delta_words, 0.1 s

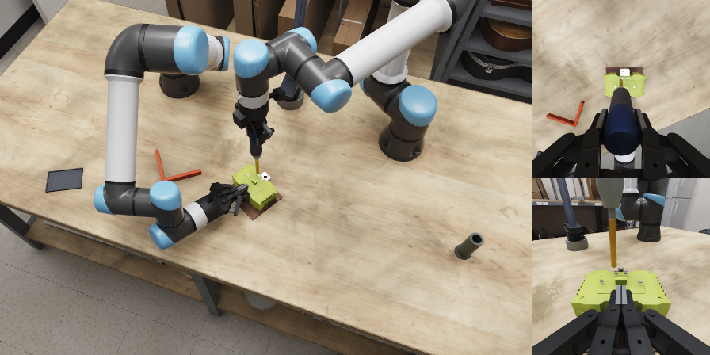R -89 1137 624, 75 21 63, 64 0 -76, 0. L -39 932 682, 0 100 0, 65 0 -76, 35. Camera 1221, -1 86 51, 100 1 0

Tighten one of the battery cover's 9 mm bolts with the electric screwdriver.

R down 4 tipaway 0 L left 25 up 3 near 1 tipaway 0 close 10
